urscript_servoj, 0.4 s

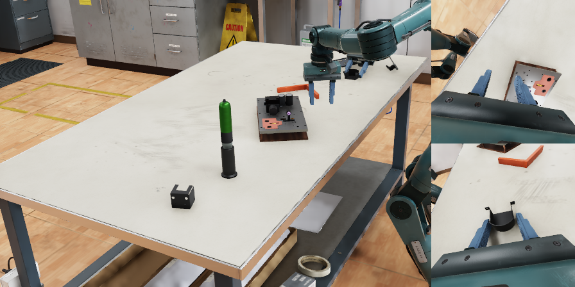R joints 38 46 -55 50 -51 75 -112, 476 -296 15, 6 84 -53, 100 -6 0, 55. L joints 63 74 -78 118 -103 81 -16, 368 328 132, 0 0 -100, 87 49 0, 50. Torso joints 420. Base. Camera -257 1897 776, 50 -76 -42, -85 -52 -7
servoj([0.6633, 0.8078, -0.9575, 0.8662, -0.8974, 1.3170, -1.9544]) # right
rq_move(127) # right
servoj([1.0975, 1.2940, -1.3599, 2.0651, -1.8010, 1.4181, -0.2809]) # left
rq_move(138) # left
set_torso([0.420])
set_base([0.000, 0.000, 0.0000])

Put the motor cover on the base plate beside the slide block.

servoj([0.6636, 0.8074, -0.9575, 0.8673, -0.8977, 1.3155, -1.9535]) # right
rq_move(172) # right
set_base([0.000, 0.000, 0.0001])
